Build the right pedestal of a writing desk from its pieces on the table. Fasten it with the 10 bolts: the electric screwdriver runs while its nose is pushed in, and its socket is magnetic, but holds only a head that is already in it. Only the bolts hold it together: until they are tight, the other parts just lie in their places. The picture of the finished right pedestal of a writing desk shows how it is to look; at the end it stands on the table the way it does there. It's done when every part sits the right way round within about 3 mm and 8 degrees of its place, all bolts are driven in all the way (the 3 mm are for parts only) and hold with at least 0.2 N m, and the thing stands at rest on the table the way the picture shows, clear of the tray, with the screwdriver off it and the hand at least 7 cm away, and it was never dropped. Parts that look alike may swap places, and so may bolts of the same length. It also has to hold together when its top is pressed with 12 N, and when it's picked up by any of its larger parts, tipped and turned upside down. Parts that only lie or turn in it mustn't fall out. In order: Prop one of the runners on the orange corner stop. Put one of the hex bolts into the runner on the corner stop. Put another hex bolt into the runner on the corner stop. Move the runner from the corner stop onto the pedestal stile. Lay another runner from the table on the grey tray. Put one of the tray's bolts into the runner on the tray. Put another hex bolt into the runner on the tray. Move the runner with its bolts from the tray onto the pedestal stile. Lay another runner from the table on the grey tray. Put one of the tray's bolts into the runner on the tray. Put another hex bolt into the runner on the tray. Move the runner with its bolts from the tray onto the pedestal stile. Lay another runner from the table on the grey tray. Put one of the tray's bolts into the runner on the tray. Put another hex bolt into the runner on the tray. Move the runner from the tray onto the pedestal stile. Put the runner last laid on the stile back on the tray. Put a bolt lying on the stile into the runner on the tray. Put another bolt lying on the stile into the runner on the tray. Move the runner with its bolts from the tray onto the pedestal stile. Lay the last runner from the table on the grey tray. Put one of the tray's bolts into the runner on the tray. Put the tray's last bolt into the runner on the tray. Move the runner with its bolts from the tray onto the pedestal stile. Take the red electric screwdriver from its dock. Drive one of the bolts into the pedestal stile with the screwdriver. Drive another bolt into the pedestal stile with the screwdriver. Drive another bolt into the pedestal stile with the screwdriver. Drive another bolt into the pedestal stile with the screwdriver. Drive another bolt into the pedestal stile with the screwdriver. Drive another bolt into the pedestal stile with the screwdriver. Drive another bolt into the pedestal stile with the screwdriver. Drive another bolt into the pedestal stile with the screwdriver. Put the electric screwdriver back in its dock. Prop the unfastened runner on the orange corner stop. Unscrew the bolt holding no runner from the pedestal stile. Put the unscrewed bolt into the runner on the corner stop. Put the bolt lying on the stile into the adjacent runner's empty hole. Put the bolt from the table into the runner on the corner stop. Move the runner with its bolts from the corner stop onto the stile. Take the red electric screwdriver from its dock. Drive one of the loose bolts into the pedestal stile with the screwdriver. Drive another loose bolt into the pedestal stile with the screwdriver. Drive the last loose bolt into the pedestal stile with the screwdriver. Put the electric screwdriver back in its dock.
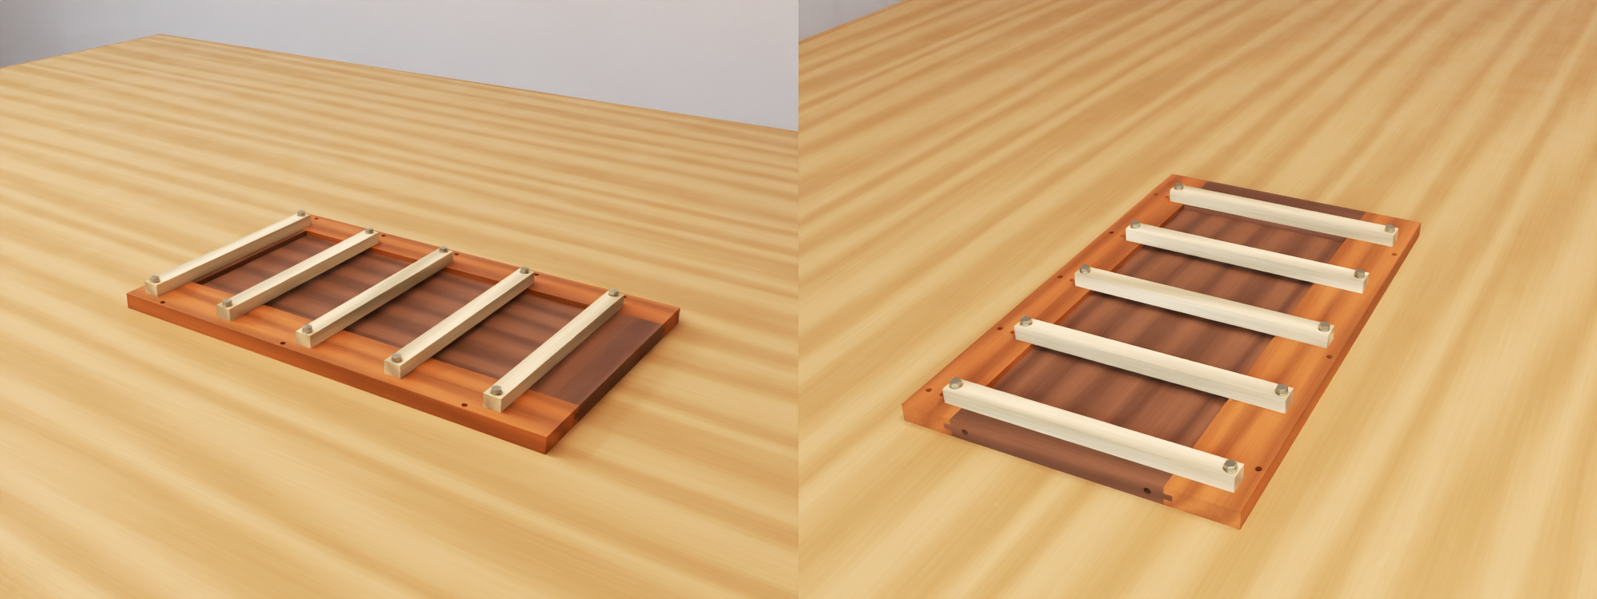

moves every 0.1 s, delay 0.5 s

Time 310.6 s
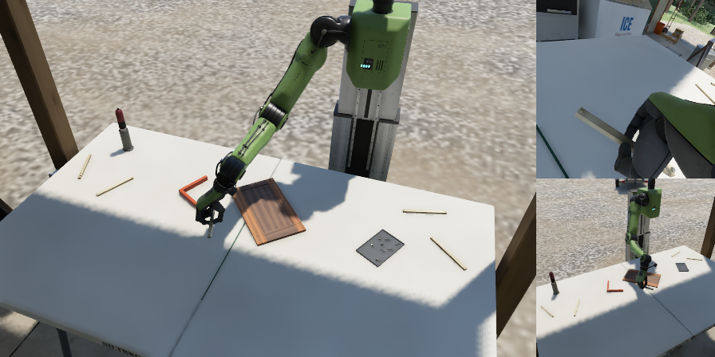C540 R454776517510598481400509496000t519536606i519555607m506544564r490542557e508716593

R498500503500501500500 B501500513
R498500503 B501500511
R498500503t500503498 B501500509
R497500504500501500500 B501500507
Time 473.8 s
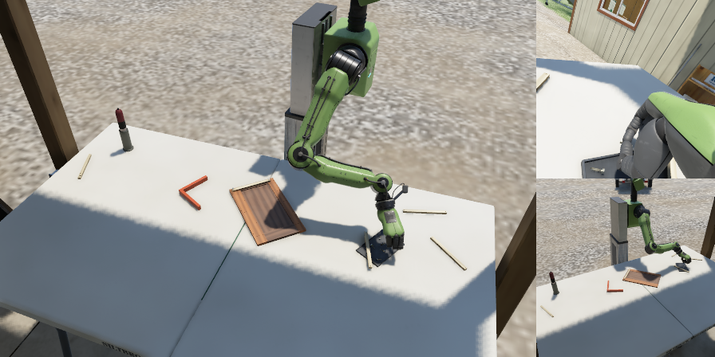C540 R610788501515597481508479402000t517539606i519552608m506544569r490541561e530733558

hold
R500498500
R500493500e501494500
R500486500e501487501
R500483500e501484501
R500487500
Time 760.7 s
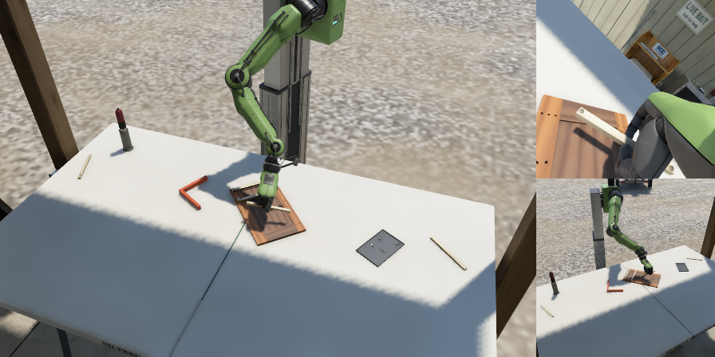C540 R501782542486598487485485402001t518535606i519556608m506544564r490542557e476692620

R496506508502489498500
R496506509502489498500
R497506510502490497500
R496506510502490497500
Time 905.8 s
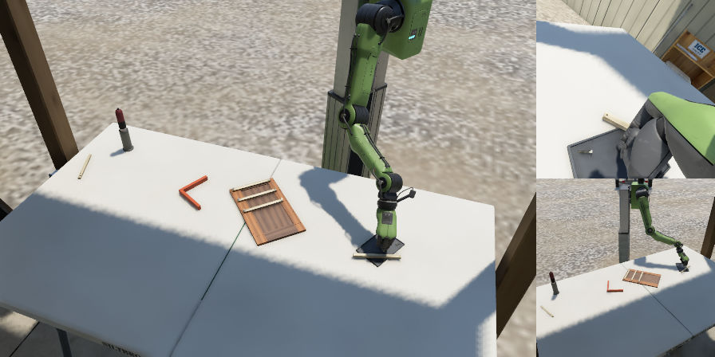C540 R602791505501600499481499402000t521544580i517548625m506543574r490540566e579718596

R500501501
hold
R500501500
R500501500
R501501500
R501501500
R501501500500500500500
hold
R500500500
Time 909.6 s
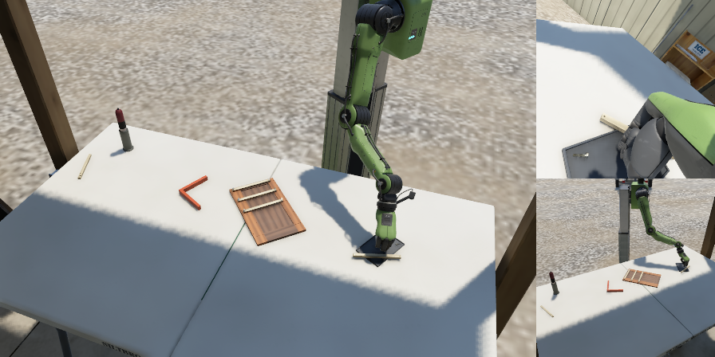C540 R601791504500600498481498402000t521544580i518547624m506543574r490540566e580717594

R495499498
R494499499
R494500500500501500500
R494500500500501500500
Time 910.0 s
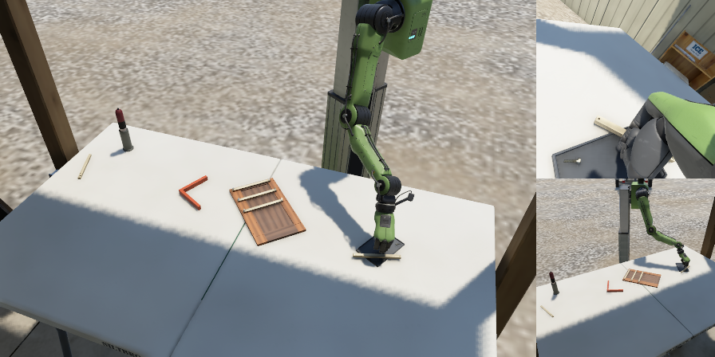C540 R599791502500600498480498402000t521544580i518547624m506543574r490540566e580717592

R494501501500501500500
R494500501
R494500501499501500500
R494500501
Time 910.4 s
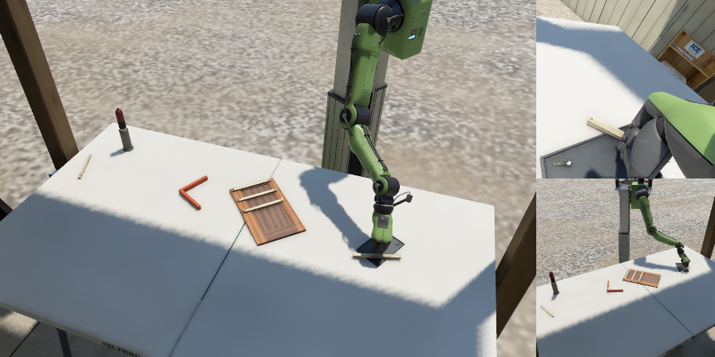C540 R596791501498600497479497402000t521544580i518547624m506543574r490540566e579716592

R495500502
R496499503500500501500
R496499504
R496500504500501500500
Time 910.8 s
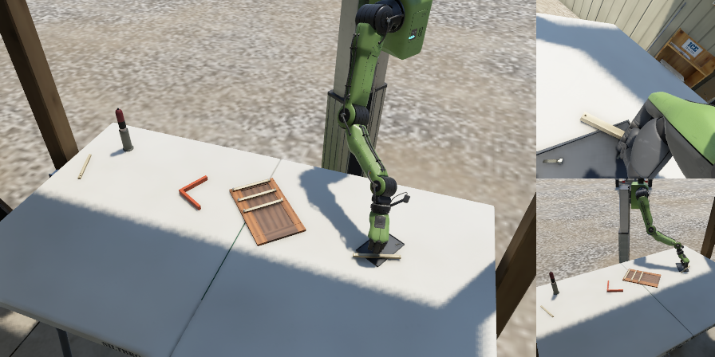C540 R594791501498600497478497403000t521544580i518547624m506543574r490540566e578716592

R496501505
R497500505
R497500505
R497500505500500500500
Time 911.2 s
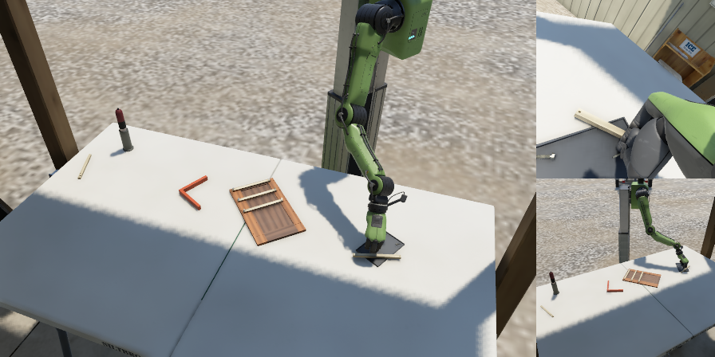C540 R592791502498600497477496403000t521544580i518547624m506543574r490540566e576716593

R498499505
R499499505
R499500506
R500500506
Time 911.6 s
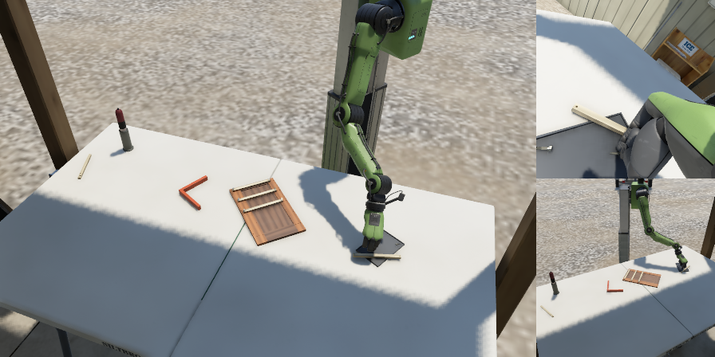C540 R590791504497600496476496403000t521544580i518547624m506543574r490540566e573717596

R500499506
R500492504
R500484502499501501500
R500476500499502501500
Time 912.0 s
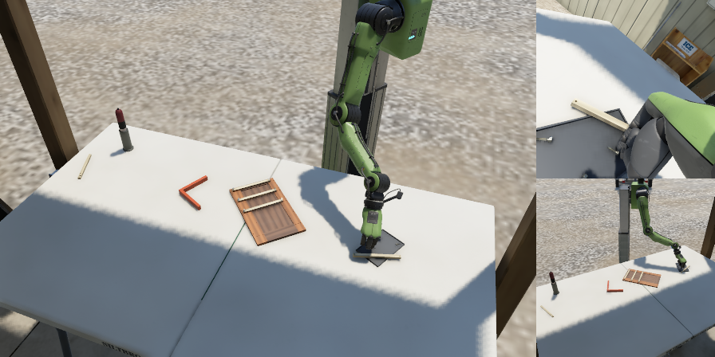C540 R589791506497600496476496403000t521544580i518547624m506543574r490540566e571717598

R500472501499503501500
R501475500499503501500
R501482500499502501500
R501491500
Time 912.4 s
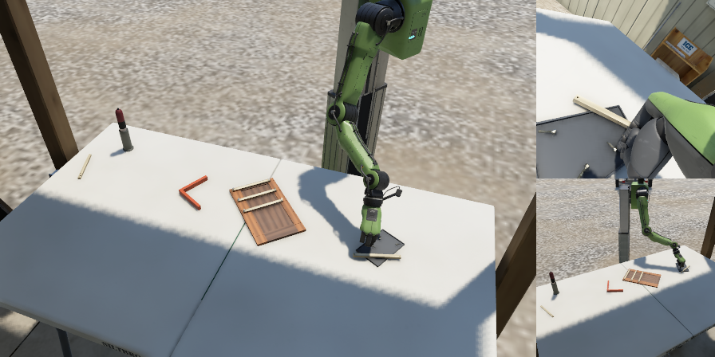C540 R589789508497600496476495403000t521544580i518547624m506543574r490540566e568717600

hold
hold
hold
hold
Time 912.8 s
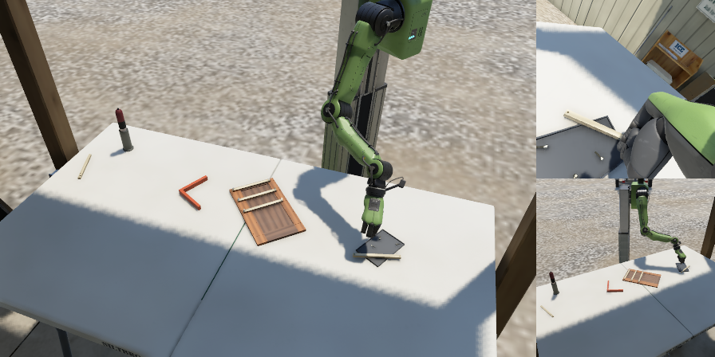C540 R588778508495600494472493404000t521544580i518547624m506543574r490540566e564716600

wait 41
Ri499502501
Rt500501507i498511503
Rt498490531i497530505
Rt495465543i498543502
Rt495447533i500542498
Ri501531495
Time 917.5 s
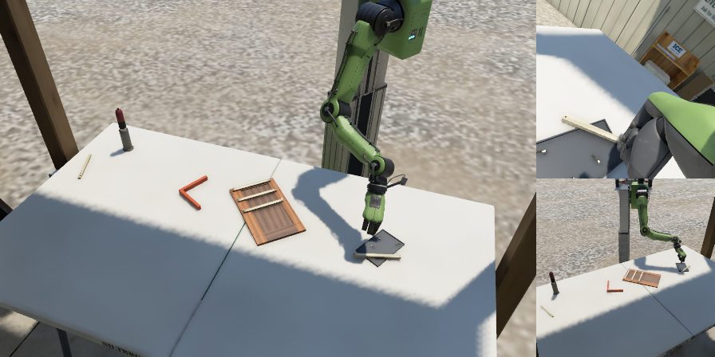C540 R589777508495600494472493404000t521544580i518547624m506543574r490540566e564716600

Rt499475499
Rt500491498
hold
hold
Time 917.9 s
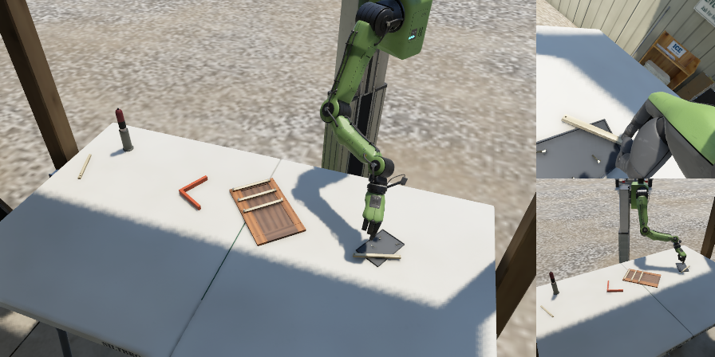C540 R589777508495600494472493404023t517525619i515582629m506543575r490540566e564716600

Rt499507501i499497501
Rt499511501i499488501
Rt500513501
Rt500511497i500489496
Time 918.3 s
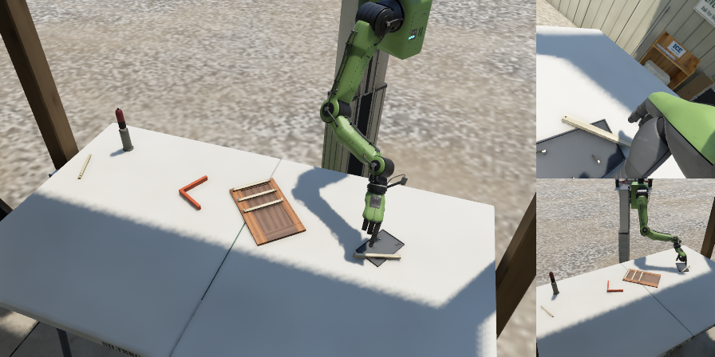C540 R589777508495600494472493404071t516488623i516604624m506543574r490540566e564716600

Rt500511491i500490489
Rt500513483i501487483
Ri502489486
Rt501511491i502490493
Rt501510497i501490499
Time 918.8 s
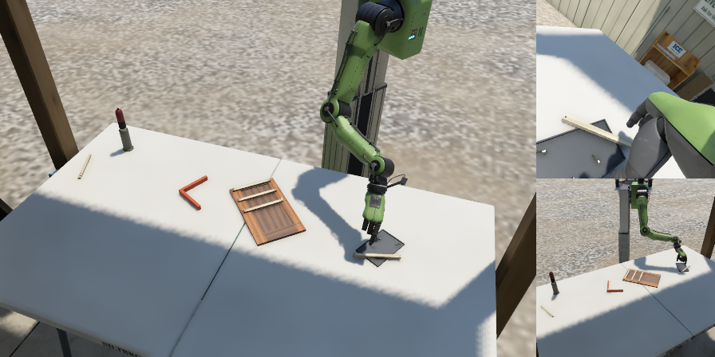C540 R589777508495600494472493404049t515503624i515591625m506543574r490540566e564716600

Rt501510499i501488500
Rt501509499i501488500
Ri501495500
Rt501504500i501495500
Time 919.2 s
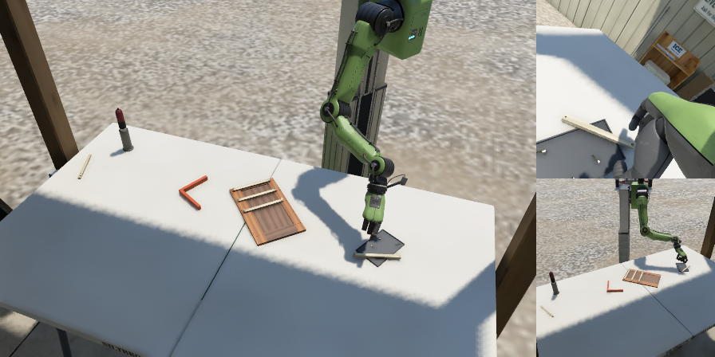C540 R589777508495600494472493404028t516517608i517575608m506543574r490540566e564716600

Rt500506500
Rt500498499i501495498m500500499
Rt500504497i501491496m500500497r500500498
Rt501509494i502487493r500500497
